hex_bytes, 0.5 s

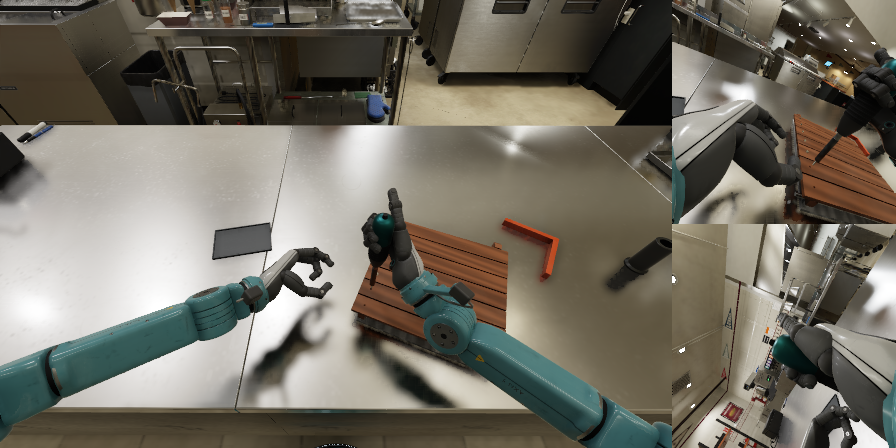R 28 346 314, -90 -40 16, 17 0 99, 0, tips 66 96 78, 20 29 79, 5 25 65. L -14 496 305, 93 37 -1, -1 0 -100, 21, tips 18 -22 116, 16 -75 120, 6 -43 87. Base. Head 0 48. Camera 591, 0 74 67, 100 0 0

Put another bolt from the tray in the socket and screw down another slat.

800800800800800800FFF8008008008008008008008008008008008008008008000007E191581082A70D7FA7F558490C800800800800800
